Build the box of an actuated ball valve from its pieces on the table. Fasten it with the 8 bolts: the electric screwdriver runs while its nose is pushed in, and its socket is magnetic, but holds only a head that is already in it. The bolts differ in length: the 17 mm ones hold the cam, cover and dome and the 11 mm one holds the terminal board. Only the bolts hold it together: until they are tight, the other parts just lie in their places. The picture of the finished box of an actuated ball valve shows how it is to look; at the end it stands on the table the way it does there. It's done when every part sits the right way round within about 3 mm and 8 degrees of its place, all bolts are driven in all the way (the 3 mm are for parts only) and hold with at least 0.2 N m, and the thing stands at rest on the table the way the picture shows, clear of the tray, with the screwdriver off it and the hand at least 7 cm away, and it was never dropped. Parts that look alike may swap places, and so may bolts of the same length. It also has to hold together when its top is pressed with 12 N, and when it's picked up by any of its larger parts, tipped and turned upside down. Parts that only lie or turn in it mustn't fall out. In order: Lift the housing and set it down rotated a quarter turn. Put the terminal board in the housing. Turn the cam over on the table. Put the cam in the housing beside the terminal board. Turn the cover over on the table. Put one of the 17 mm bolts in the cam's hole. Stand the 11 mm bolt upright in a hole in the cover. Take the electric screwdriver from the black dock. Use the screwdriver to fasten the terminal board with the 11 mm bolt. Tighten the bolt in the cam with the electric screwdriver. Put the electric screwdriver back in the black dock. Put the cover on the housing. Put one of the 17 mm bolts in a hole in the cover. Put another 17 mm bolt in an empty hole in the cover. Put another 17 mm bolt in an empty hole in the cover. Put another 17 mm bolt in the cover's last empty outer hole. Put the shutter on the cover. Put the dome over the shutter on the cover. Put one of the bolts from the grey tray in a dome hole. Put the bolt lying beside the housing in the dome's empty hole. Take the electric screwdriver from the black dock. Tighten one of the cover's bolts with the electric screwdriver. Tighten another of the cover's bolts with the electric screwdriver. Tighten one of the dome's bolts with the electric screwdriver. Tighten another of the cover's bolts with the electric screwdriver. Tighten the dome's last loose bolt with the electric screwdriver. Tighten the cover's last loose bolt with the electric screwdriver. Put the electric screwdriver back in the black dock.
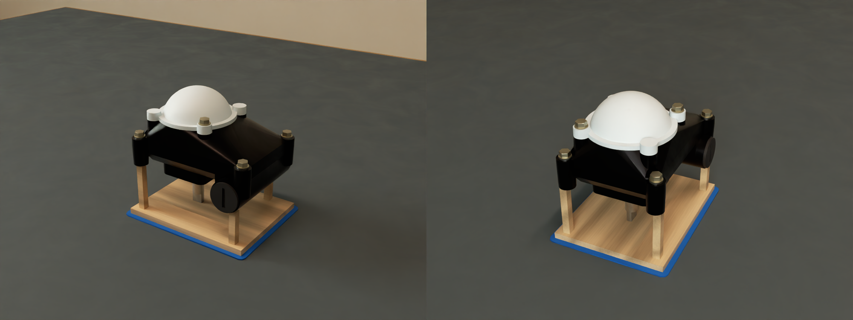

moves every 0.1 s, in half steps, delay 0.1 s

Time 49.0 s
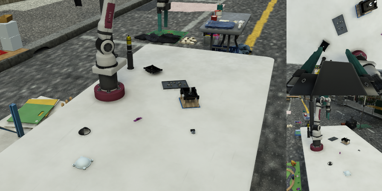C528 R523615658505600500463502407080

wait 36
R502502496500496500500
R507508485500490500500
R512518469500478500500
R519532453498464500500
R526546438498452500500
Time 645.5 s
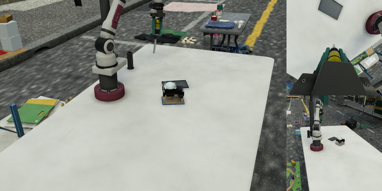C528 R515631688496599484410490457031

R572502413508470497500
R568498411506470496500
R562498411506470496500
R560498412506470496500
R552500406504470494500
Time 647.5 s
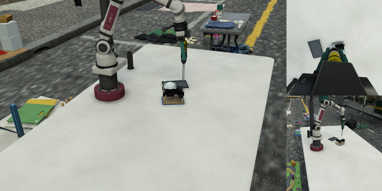C528 R548638601520598497480501402031

R500500500
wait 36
R500500500
R500502502
R498504502
R496506500
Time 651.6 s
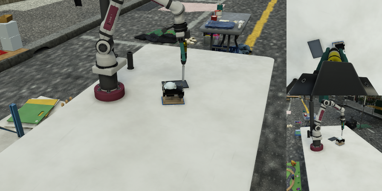C528 R548639601520598497480501402031

R494506500
R494508500
R496508502
R496510502
R496510500
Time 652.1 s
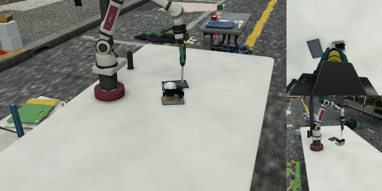C528 R546641601520598497480501402031

R496510500
R496510500
R498510500
R500508498
R500494500
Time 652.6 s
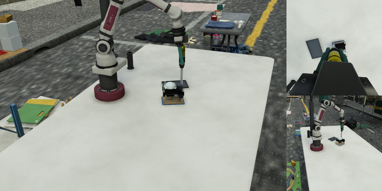C528 R546644601520598497480501402031

hold
hold
hold
hold
hold
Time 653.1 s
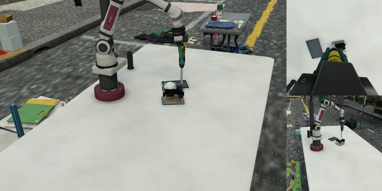C528 R546643601520598497480501402031

hold
hold
hold
hold
R500500500
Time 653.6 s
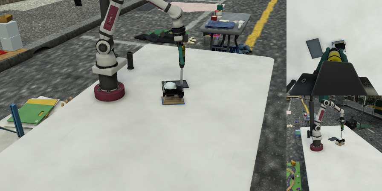C528 R546643601520598497480501402031

R500506498
R500510498
R498510500
R498512500
hold
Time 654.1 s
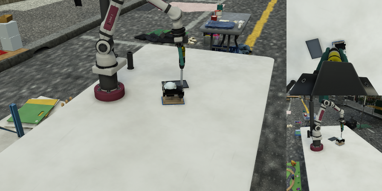C528 R546645601520598497480501402031

R500506500
R500506500
R500508500
R498510500
hold
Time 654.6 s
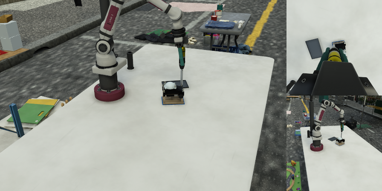C528 R546645601520598497480501402031

hold
hold
hold
hold
hold
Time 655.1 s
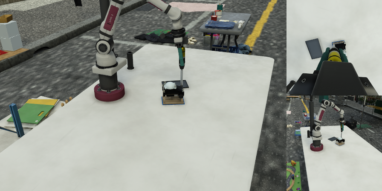C528 R546645601520598497480501402031

hold
hold
hold
hold
hold
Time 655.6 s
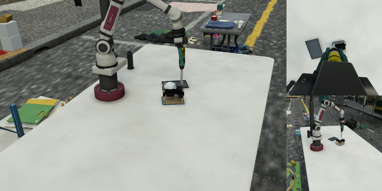C528 R546645601520598497480501402031

hold
R500508500
R500510500
R500512500
hold
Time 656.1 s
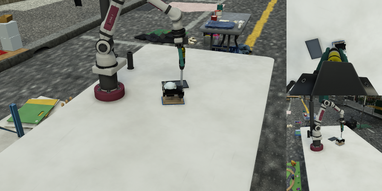C528 R546646601520598497480501402031

R498510500
R498512500
hold
hold
hold
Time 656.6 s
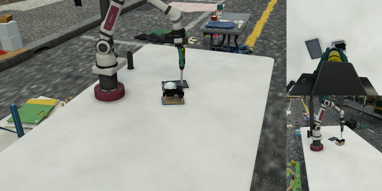C528 R546646601520598497480501402031

R500512500
hold
R498512500
R498512500
hold
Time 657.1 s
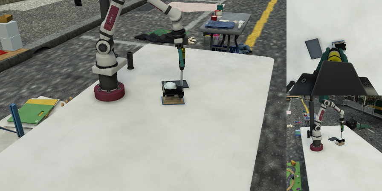C528 R546646601520598497480501402031

hold
R498514500
hold
R498512500
hold
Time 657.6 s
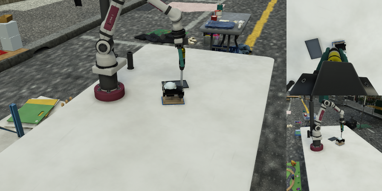C528 R546646601520598497481501402031

hold
hold
R498514500
hold
hold
R498512500
hold
hold
R498514500
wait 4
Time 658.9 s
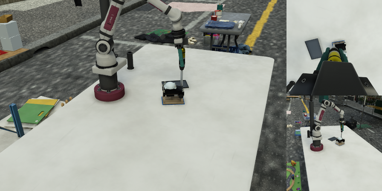C528 R546646601520598497480501402031

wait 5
R498508500
R498482500
R498456496
R501454486502500502500
R506466474502502504500
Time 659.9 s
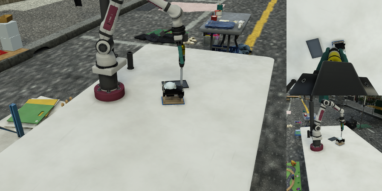C528 R545641600520598497480501402031

R509484453
R507494435
R505498433
R504498442
R503498464
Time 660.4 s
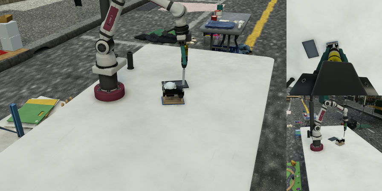C528 R547638587518598499479503402031

hold
hold
hold
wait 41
R500500500
R500502500
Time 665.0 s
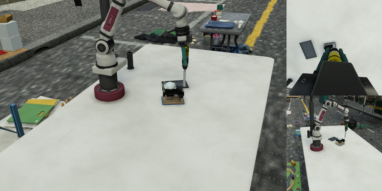C528 R547638584518598498479502402031

R498504502
R496504502
R496506500
R496510500
R496512500
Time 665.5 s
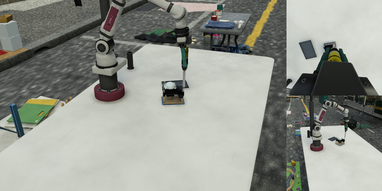C528 R547639584518598498479502402031

R498510500
R498508500
R500508500
R500508500
R500508500
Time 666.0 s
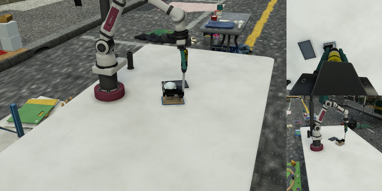C528 R546643584518598498479502402031

R500498500
hold
hold
hold
hold
